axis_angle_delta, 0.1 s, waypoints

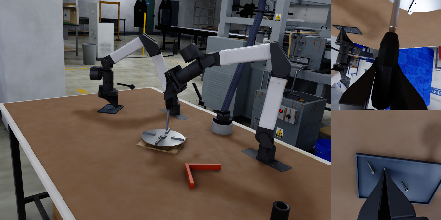R 301 -511 15, -1 0 -100, 45 89 -1, 1. L 293 -56 186, 45 -67 -59, 83 56 1, 29. Camera 1032 922 531, -57 -76 -31, -81 58 6

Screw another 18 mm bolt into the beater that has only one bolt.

right rotation: -0.75 0.40 -0.53 0.7; gripper: 0.0
left position: 0.1 -0.1 0.2; rotation: 0.80 0.60 -0.01 0.7; gripper: 1.9
